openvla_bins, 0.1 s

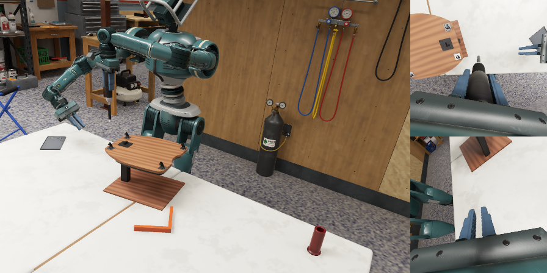R -600 -49 1567, 65 75 9, -56 55 -62, 12. L -407 -213 1373, -9 91 40, -68 -35 64, 35. Base. Camera 808, 10 -91 -41

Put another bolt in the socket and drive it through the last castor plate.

116 130 140 146 128 145 27 137 130 126 128 128 128 47 128 128 128
